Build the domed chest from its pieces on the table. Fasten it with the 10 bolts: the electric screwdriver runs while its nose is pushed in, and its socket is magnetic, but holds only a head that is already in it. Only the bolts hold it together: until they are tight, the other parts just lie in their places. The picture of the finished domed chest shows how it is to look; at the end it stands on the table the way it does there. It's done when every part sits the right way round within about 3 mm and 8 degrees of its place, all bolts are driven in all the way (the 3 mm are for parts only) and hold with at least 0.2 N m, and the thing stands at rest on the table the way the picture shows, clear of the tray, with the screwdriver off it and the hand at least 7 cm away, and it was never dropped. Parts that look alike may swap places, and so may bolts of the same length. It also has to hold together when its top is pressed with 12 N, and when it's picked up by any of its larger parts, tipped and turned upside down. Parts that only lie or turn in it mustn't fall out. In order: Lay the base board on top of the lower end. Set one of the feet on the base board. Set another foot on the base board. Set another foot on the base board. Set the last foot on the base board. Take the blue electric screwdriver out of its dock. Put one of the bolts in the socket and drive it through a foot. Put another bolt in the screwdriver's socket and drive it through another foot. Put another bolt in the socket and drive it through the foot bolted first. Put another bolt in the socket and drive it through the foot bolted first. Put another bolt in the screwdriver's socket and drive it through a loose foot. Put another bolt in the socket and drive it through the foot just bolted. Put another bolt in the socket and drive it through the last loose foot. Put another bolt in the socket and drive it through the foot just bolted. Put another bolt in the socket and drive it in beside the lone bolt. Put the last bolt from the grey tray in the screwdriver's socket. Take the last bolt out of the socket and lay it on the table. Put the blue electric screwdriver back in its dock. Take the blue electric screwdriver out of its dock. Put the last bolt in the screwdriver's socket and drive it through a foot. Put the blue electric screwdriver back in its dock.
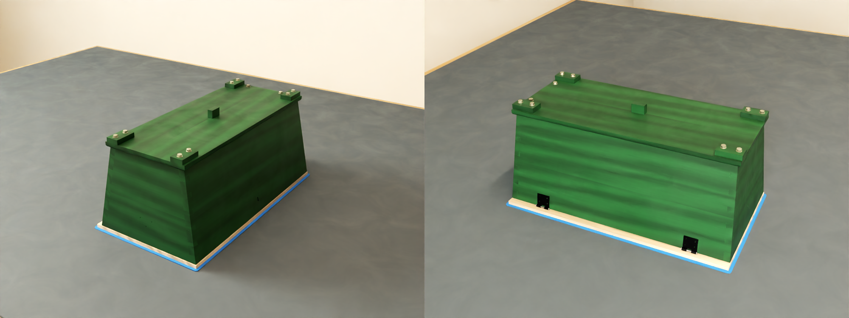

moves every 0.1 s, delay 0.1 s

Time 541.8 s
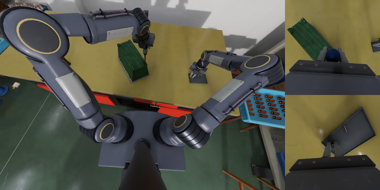C567 R604677372500600500578500437010e606572308 L503610383515587548595500470036e440536304

L498504499
hold
L499504499499501500500
hold
hold
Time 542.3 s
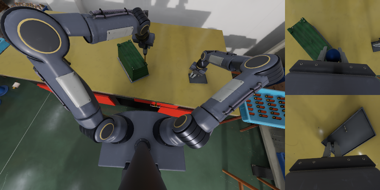C567 R604677372500600500578500437010e606572308 L503610383515587547595500470036e440537304

L498504498
L498505498
hold
L499505498
L499505499
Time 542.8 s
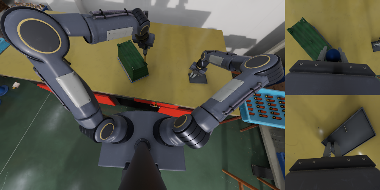C567 R604677372500600500578500437010e606572308 L503610383515587547595500470035e440537304

L499506499
hold
hold
R500499499500500500496
L499506498
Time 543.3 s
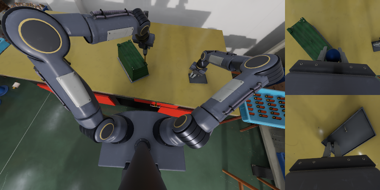C567 R604677372500600500578500437010e606572308 L503611383515587547595500470035e440537304

hold
hold
hold
hold
L498506499
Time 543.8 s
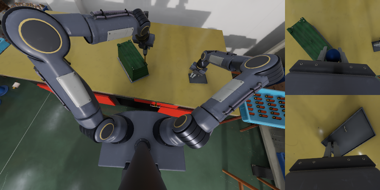C567 R604677372500600500578500437006e606572308 L503611383514587547595501470035e440537304

R500499499
R501499498
R502499497
R503499497
R503499497 L499506499
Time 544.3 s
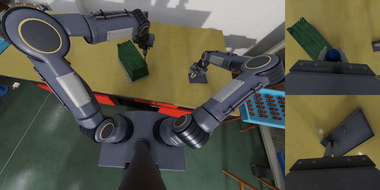C567 R605677371500600500578500437006e606572308 L503611383515587547595500470035e440537304

R501499498500500500504
R500499499
L499506499
hold
R499498499
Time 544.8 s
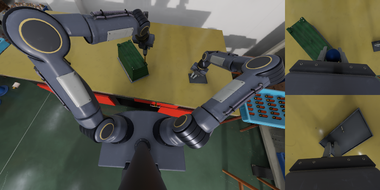C567 R606677371500600500578500438010e607572307 L503611383515587547595500470035e440537305

R498498498
R497499497
R496499495 L499506498
R495499494
R496499494
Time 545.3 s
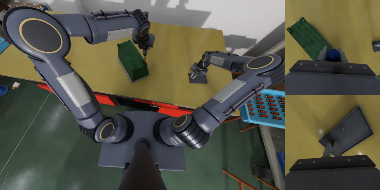C567 R605676370500600500578500437010e606571307 L503611383515587547595500470035e440537305

R497499496
R498499497
L499506499
R499500499
hold
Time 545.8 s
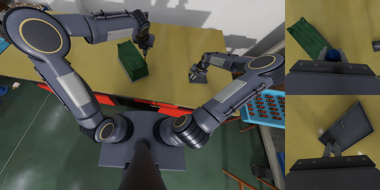C567 R604677368500600500578500438010e606570306 L503611383515587547595500470035e440537305

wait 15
R499499500500500500490
hold
hold
R500499499
hold
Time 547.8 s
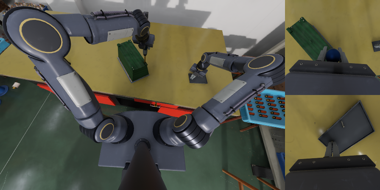C567 R604677368500600500578500438002e606570306 L503611384515587547595500470035e440537305

R499493499500501500500
R497486498500503500500
R492478498500510503500
R486470497499519507500
R479470496497530511500
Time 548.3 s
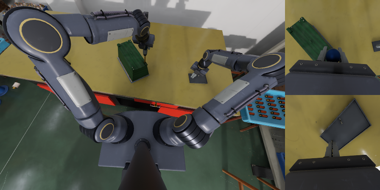C567 R602670368497600500570502429002e605567304 L503611384515587547595500470035e440537305

R474475496496538513500
R471480496493542515500
R470483496491543516500
R471485496489541515500 L499507499
R471485496486540515500
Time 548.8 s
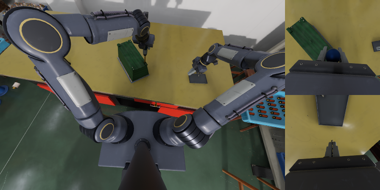C567 R589656362471596501503501400002e604558296 L504610380515587547595500469035e441535302

R471484496484540516500
R470484495482540516500
R471485495480538515500
R471485496477537516500
R472485496475535516500
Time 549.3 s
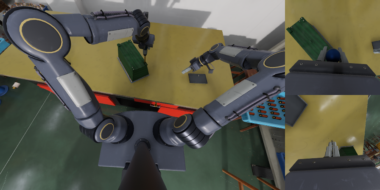C567 R573648360445584502440463429002e602555294 L504610380515587547595500469035e441535302

R472485495473534516500
R472484495472532516500e501500499
R471483494470530516500
R472484494469528516500
R471483495467527517500
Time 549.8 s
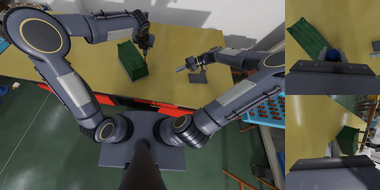C567 R558640358424565503435424504002e601554294 L504610380515587547595500469035e441535302

R472483495465524517500
R472484495464522516500
R471484495462520516500
R471483495461519517500
R472484495460516517500
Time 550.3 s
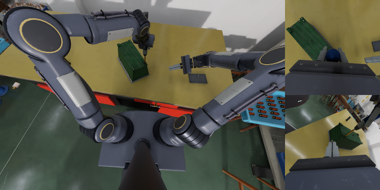C567 R542631355408540504476439575002e599554296 L504610380515587547595500469035e441535302

R471484496461513516500
R469486496464511515500
R469490497471508512500
R475495498481504508500
R483497499491502504500
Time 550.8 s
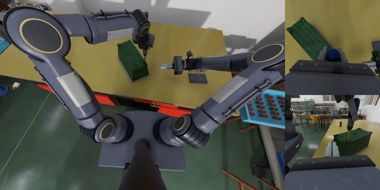C567 R526624354402517505504495600002e597555300 L504610380515587547595500469035e441535302

R492498500497501501500
R497499500
hold
R499500499
hold
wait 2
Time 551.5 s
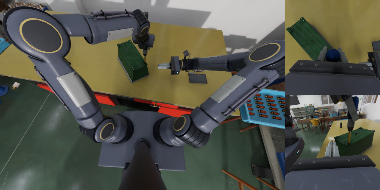C567 R523624354401515505505500600002e596556302 L504610380515587547595500469035e441535302

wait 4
L499506499
L499502498
L500496498
L503485496500499500500
L506473493500498500500
L512463486499496499500
L516465481500494500500
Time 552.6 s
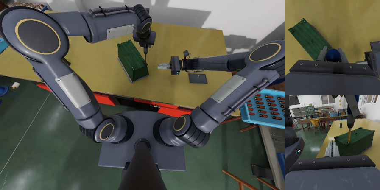C567 R522626357401515504505500600002e595557305 L504605382514587547596500471035e440536302

L521469475500492500500
L524473471500491500500
L525477470500490500500
L524481472501491500500
L520486476501492500500
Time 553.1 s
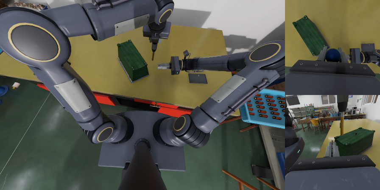C567 R522626357401515504504500600002e595557306 L516590369507587548599500486035e447532297

L514493481500494500500
L508498488500497499500
L503501494500499499500
hold
hold
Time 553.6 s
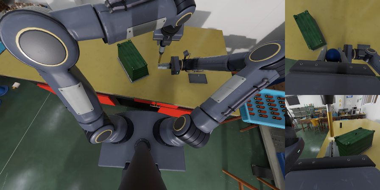C567 R522626357401515505505500600002e595557306 L523587361503587549600499495035e453532295

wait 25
L499499499
L499500498
L498502498
L497503498
L497503499
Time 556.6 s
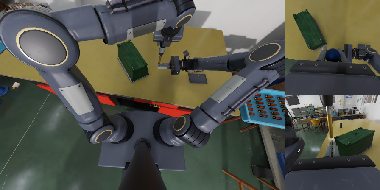C567 R522626357401515505505500600002e595557306 L523588361503587549600499495035e453532295

R499499499 L498503499
L498503499
hold
L499500499
L499500499
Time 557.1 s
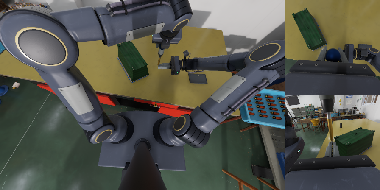C567 R522626357401515505505500600002e595557306 L522590361503587549600499495035e452532295

hold
L498499498
hold
L499499498
hold
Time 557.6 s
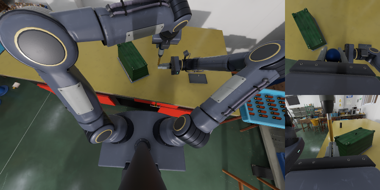C567 R522626357401515504504500600002e595557306 L522590361503587549600499495035e452532295

L499499499
hold
L498500499
hold
L498501499
L499503499
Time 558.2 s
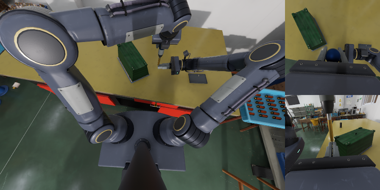C567 R522626357401516505505500600002e595557306 L522591361503587549600499495035e452532295

L499504499
L499505499
L499505499
L499505499
hold
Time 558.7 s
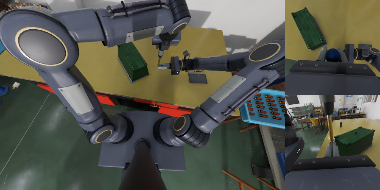C567 R522626357401516505505500600001e595557306 L522592361503587549600499495035e452532295

L498502499
L498500499
L499498499
L499497499
hold
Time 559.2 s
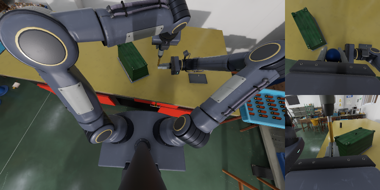C567 R522626357401515504504500600002e595557306 L522592361503587549600499495035e452532295

L499498499
hold
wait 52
R499499499500500500515
R499500499500500500508
hold
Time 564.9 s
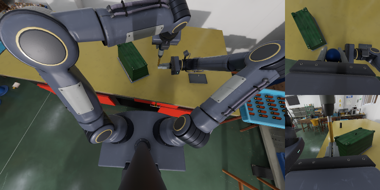C567 R522626357401515505505500600002e595557306 L522592361503587549600499495035e452532295

hold
hold
hold
hold
R504498499
R512497499 L498498499
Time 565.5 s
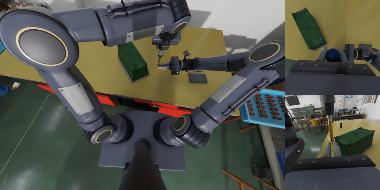C567 R522626357401515505505500600009e595558306 L522591361503587549600499495035e452532295

R524498499502500497500 L494496503
R537500500505499494500 L487494510
R546506503509497489500 L478495519
R550515507513495483500 L470498527500501500500
R550521510517493478500 L464500531
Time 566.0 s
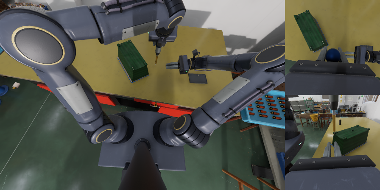C567 R538627358403524504502492600009e597556302 L517590366503587549600499495035e449532295

R549523511518491475500 L461501533500501500500
R550524511519489474500 L461502534501502500500
R551525510518487474500 L461504534
R551526511517485474500 L461505533500501500500
R551526512516484473500 L461505534
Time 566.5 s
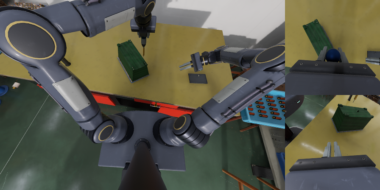C567 R566639364422562502475465590009e597556301 L497592384504587549600500492035e441534299

R551525512514482473500 L461504534500501500500
R553524511512480473500 L460502534
R553524511510480473500 L461502533501502500500
R554524511508479473500 L462504533
R552524511505479475500 L463504533500501500500
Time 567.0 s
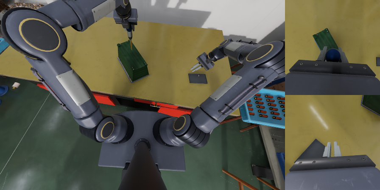C567 R595653371460592501430469564009e596559307 L476595403505587549599500490035e435538306

R548527512504480477500 L464503533500501500500
R537529510503483481500 L465504532
R526529506501488486500 L464506532501501500500
R514524502500493492500 L468510527
R505517500501497496500 L475513519500501501500
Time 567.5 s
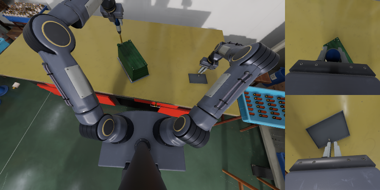C567 R619668376497600500406497535009e595567315 L456598422506587548599500488035e432548318

R501509498 L485512510
L494508503
L498504500
L500501499
hold
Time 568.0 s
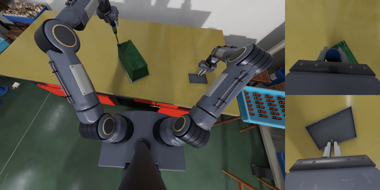C567 R621673376500600500405500532009e595569316 L449604428506587548599501487035e430553323

hold
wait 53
R499499498 L500499498
R499500496
R499501494 L500500497
R498501493 L500501496
